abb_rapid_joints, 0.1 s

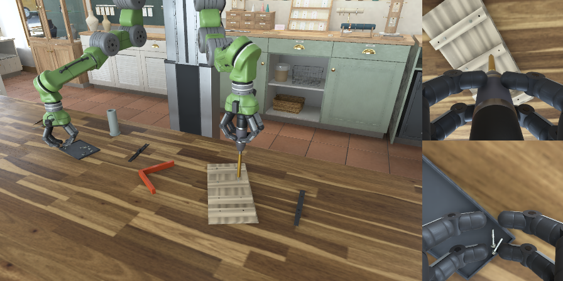R joints 4 4 70 5 29 -89 78, 572 -221 27, 7 5 -100, 54 -84 0, 10, tips 18 -13 131, 18 13 131, -18 13 130, -18 -13 130. L joints 36 18 55 33 49 -134 -81, 510 507 176, -1 1 -100, 9 100 0, 11, tips 18 14 130, 18 -13 130, -18 -11 130, -18 11 130. Torso joints 729. Base. Camera 1277 779 589, -80 -39 -46, -43 90 -1
T_ROB_R: MoveAbsJ [4.4,3.7,70.0,5.0,29.5,-89.1,78.2], vmax, fine, tool0;
T_ROB_R: g_MoveTo 9.8;
T_ROB_R: Set_thumb [18.4,-13.0,130.7];
T_ROB_R: Set_index [18.4,12.8,130.7];
T_ROB_R: Set_middle [-18.4,12.8,130.3];
T_ROB_R: Set_ring [-18.4,-12.8,130.4];
T_ROB_L: MoveAbsJ [35.6,18.0,54.7,33.3,49.4,-134.4,-80.8], vmax, fine, tool0;
T_ROB_L: g_MoveTo 10.8;
T_ROB_L: Set_thumb [18.4,14.2,129.6];
T_ROB_L: Set_index [18.4,-12.7,130.1];
T_ROB_L: Set_middle [-18.4,-10.8,130.1];
T_ROB_L: Set_ring [-18.4,11.4,130.4];
Set_torso [728.8];
Set_base [0.0,0.0,0.0];

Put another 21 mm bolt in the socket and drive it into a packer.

T_ROB_R: MoveAbsJ [4.5,3.6,70.0,5.0,29.5,-89.1,78.2], vmax, fine, tool0;
T_ROB_R: Set_thumb [18.4,-13.0,130.8];
T_ROB_R: Set_index [18.4,13.5,130.2];
T_ROB_R: Set_middle [-18.4,13.5,130.3];
T_ROB_R: Set_ring [-18.4,-12.3,130.1];
T_ROB_L: MoveAbsJ [35.6,18.0,54.2,33.6,49.0,-133.8,-81.3], vmax, fine, tool0;
T_ROB_L: g_MoveTo 0.0;
T_ROB_L: Set_thumb [18.1,9.3,126.6];
T_ROB_L: Set_index [18.4,-4.7,125.1];
T_ROB_L: Set_middle [-18.4,-4.2,126.3];
T_ROB_L: Set_ring [-18.4,4.3,126.2];
Set_base [0.1,0.0,0.0];
